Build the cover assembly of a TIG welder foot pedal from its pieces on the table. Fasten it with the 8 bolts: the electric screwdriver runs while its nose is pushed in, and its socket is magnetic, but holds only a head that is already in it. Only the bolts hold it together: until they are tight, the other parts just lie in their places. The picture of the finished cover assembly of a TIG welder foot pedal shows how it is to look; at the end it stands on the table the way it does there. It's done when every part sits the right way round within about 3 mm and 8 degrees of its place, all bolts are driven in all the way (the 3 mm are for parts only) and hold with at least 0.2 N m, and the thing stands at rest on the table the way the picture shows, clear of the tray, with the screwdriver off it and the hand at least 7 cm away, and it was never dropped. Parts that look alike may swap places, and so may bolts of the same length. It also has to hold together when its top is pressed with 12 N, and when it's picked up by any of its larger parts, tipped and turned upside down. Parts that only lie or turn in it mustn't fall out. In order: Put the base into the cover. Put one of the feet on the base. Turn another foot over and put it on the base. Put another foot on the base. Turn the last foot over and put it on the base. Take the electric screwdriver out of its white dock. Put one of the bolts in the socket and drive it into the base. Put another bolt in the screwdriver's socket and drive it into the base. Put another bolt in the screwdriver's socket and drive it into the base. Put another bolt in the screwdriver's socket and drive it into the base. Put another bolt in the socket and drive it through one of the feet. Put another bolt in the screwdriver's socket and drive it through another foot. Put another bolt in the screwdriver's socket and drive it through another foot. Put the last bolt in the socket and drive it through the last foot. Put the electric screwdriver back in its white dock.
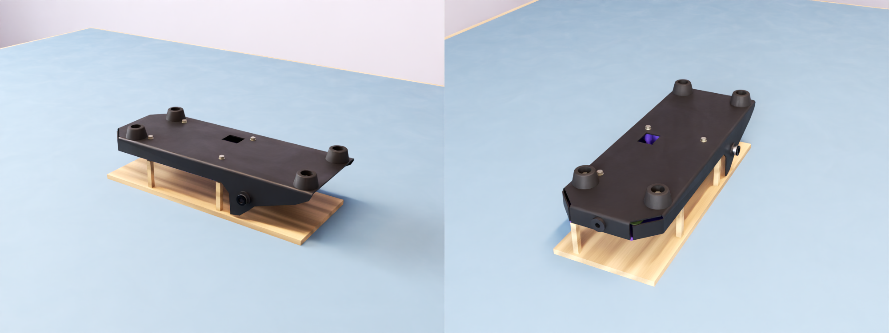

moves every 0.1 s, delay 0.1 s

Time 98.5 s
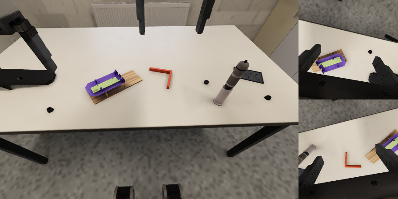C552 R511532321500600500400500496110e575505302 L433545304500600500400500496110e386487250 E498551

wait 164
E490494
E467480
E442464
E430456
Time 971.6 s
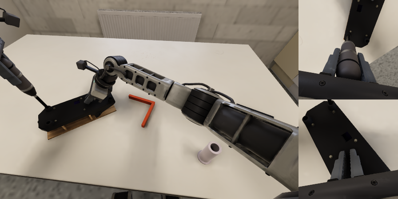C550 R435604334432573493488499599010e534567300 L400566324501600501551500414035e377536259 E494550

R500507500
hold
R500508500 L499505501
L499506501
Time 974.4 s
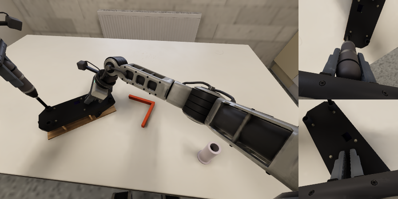C550 R435604334431572493488498599010e534567300 L400568324501600501551500414035e377536259 E494550

L500506500
hold
hold
hold
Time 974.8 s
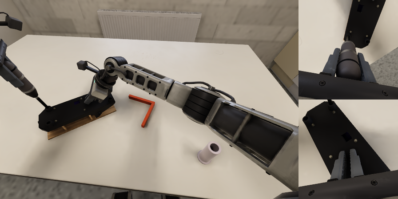C550 R435604334431572493488498599010e534567300 L400568324500600501552501414035e377536259 E494550

hold
hold
hold
hold
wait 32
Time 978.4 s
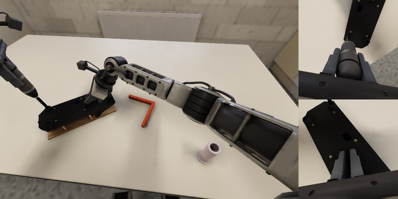C550 R435604334431572493488498599010e534567300 L400568324500600501551501414035e377536259 E494550

hold
hold
hold
hold
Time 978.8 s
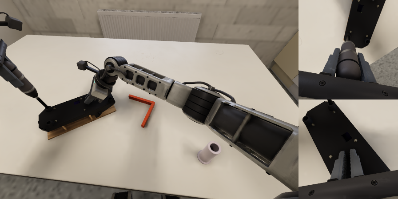C550 R435604334431572493488498599010e534567300 L400568324500600501551501414035e377536259 E494550

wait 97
L499505501
L499501501
L500498501
L500495500e500494500
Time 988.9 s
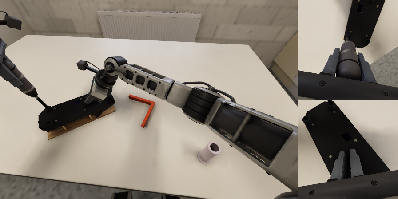C550 R435604334431572493488499599010e534567300 L400567324501600501551500414035e377536259 E494550

Re497501498 L500492500
L499487500e500490501
R502505500e500503501 L500485501500498499500
R505496500 L499484501500495498500e499486499
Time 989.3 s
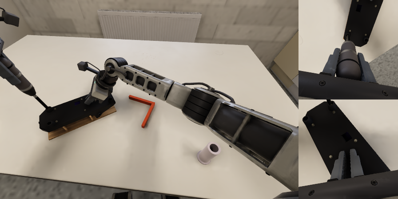C550 R435605334432573493488499599010e534567299 L400564324501600501552500414035e377534260 E494550

R512489501501499497500e512500507 L501485499500490496500e498484497
R520485500503498496500 L505482499501484494500
R531490498504496494500 L510485498500481493500
R542489497505495494500 L516486499499480492500
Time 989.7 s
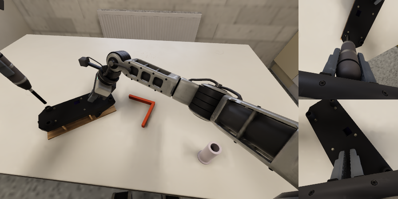C550 R444599333436577494485496599010e542566302 L402556323509600502568495427035e377529258 E494550

R551494494505494494500 L520489498498479492500
R555497493504494494500 L523491497497479492500
R555499493503495494500 L524493497497479491500
R554499494503495494500 L526494498497479491500e500498499
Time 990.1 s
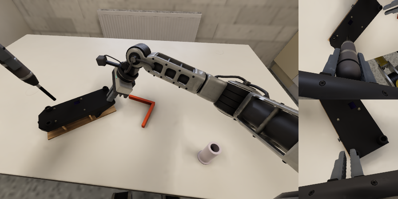C550 R469597330445583495476491597010e561566303 L413553322522597503587481455035e377529259 E494550

R554500494503495494500 L527495498496479491500
R555501494503495494500 L528496498495479491500
R555502493503495495500 L528497498494480491500
R555501493503495495500 L529498498494480491500
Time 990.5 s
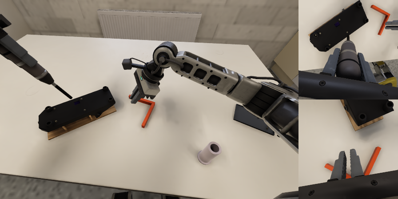C550 R489598328451587495470488595010e580564300 L423552321532595504593469481035e377529259 E494550

R555501494503495495500 L530500498494480491500
R554502494502495495500e538494481 L530501498493480491500
R554503494502496495500 L529502499492481491500
R554504493502496494500 L529504499491481491500
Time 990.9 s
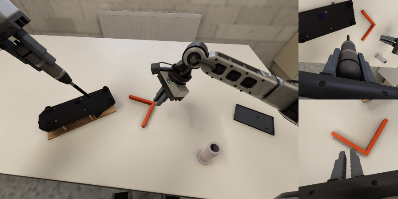C550 R513598326458590496463487592010e597561291 L436552321543590506589457512035e378530261 E494550

R554503494502495495500 L529505499491481490500
R554503494502495495500 L528507499491481490500
R554503494502495495500 L526509499490482491500
R554504494502495495500 L525511499489482491500
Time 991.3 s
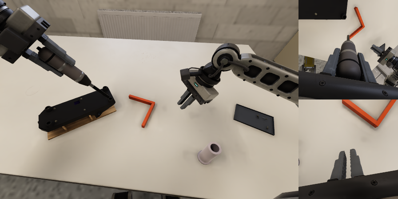C550 R539600323465594497455486588010e611555280 L449556321554584507573449545035e379533262 E494550

R554505493502495495500 L521512499490484491500
R554505493502496494500 L516512499491486492500
R554505494502496494500 L511511500493490494500
R554506494501495495500 L508510500496494496500
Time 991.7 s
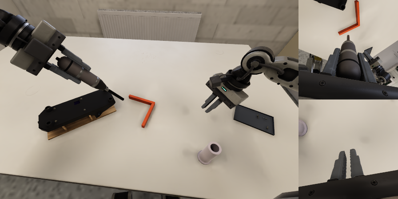C550 R559602320472596498449487585010e622546267 L456561321561579508558449563035e379536261 E494550

R554506494501495495500 L506507500
R554506494502495494500
R554507494502495494500
R554507494502495494500
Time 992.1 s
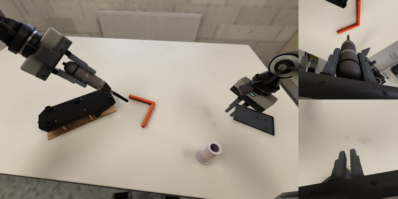C550 R582604318480598498441489580010e627537256 L457563320562578508556449565035e379537262 E494550

R554508493501495494500
R554509493501494494500
R553510494502494494500
R551511494502494493500 L500500500
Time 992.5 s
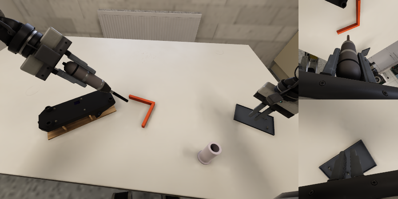C550 R605608315488599499434493575010e629530250 L457563321562578508556449565035e379537261 E494550

R546513494501493492500
R536515495501493492500
R524515498501495494500
R511514499500497497500
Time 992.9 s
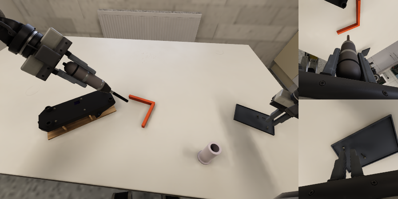C550 R621614313498600500427499569010e629528248 L457563321562578508557449564035e379537262 E494550

R503511500
R500506500
R500502500501500499500
hold
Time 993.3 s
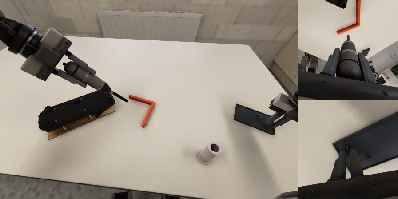C550 R621617313500600501426499567010e629530249 L457563321562578508557449565035e379537262 E494550

hold
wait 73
R501503500499501500500
R501507500
R501509500500501500500
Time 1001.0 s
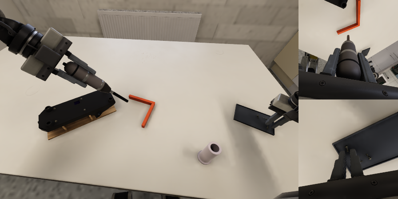C550 R622618313500600500427500568010e629531250 L457563321562578508557449564035e379537262 E494550

R500509500
R500506500
R500503500
hold
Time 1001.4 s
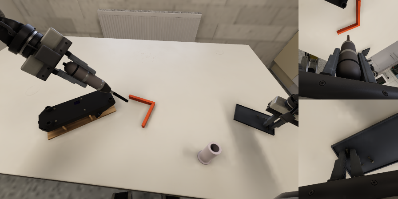C550 R622621313500600500427500569010e629532250 L457563321562578508557449564035e379537262 E494550

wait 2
R500502500500500500497
R500501500
hold
R500501500500500500497
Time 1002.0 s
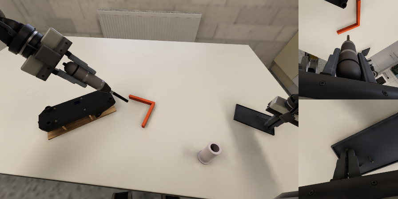C550 R622621313500600500427500569004e629532250 L457563321562578508557449564035e379537262 E494550

hold
hold
hold
hold
R500501500500500500505
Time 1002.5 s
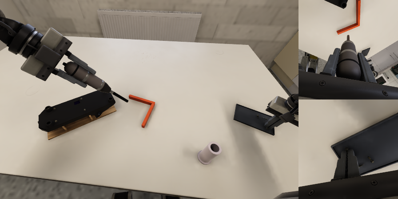C550 R622621313500600500427500569002e629532250 L457563321562578508557449564035e379537262 E494550

hold
hold
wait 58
R500500500500500500492
R500494500
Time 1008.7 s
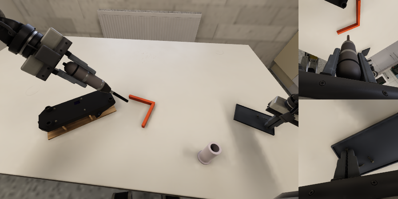C550 R622621313500600500427500569002e629532250 L457563321562578508557449564035e379537262 E494550

R498486500500501501500
R489482501500504504500
R477483502499506507500
R464486504498508509500
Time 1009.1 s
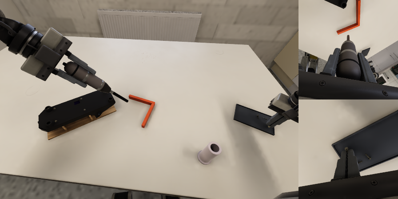C550 R617614314495600500431497572002e629529249 L457563321562578508557449564035e379537262 E494550

R454488504498508509500
R449491505498508509500
R447493505498507508500
R447495505498507508500
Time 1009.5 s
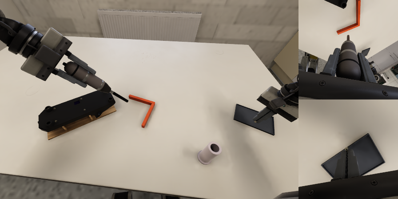C550 R596610316482598498441491580002e628533252 L457563321562578508557449564035e379537262 E494550

R448496504498507508500
R448497504498507507500
R447497504497506507500
R447498504497506507500
